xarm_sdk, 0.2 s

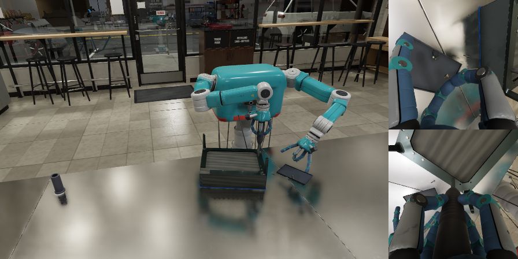R 448 -75 219, -2 2 -100, -91 41 2, 25, tips 0 -19 122, 18 0 122, 0 20 122, -19 0 122. L 528 80 88, 3 -53 -85, 43 -76 49, 0, tips 0 5 110, 76 0 122, 0 -6 111, -79 0 121. Base. Camera 1484 -544 793, -89 12 -45, 15 99 -3
right.set_servo_cartesian([448.2, -75.1, 218.6, 178.7, 0.5, -114.4])
right.set_gripper_position(169)
right.move_thumb(0.0, -19.0, 122.1)
right.move_index(18.3, 0.0, 121.9)
right.move_middle(0.0, 19.5, 122.0)
right.move_ring(-19.3, 0.0, 121.9)
left.set_servo_cartesian([528.1, 80.4, 87.6, 149.8, 12.0, 22.5])
left.set_gripper_position(0)
left.move_thumb(0.0, 4.8, 110.4)
left.move_index(75.5, 0.0, 122.0)
left.move_middle(0.0, -6.0, 110.5)
left.move_ring(-79.0, 0.0, 120.7)
base.move(0.0, 0.0, 0.0)

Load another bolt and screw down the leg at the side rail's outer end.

right.set_servo_cartesian([448.2, -75.6, 210.7, 178.5, 0.2, -114.4])
right.set_gripper_position(69)
right.move_thumb(-1.0, 6.8, 105.4)
right.move_index(-14.8, 1.0, 98.9)
right.move_middle(-3.0, -15.5, 97.0)
right.move_ring(14.7, 1.0, 97.8)
left.set_servo_cartesian([525.2, 78.8, 90.0, 146.3, 8.1, 14.9])
left.move_thumb(0.0, 1.0, 107.6)
left.move_index(75.5, 0.0, 122.1)
left.move_middle(0.0, 0.9, 105.5)
left.move_ring(-78.7, 0.0, 120.9)
base.move(0.1, 0.0, 0.0)
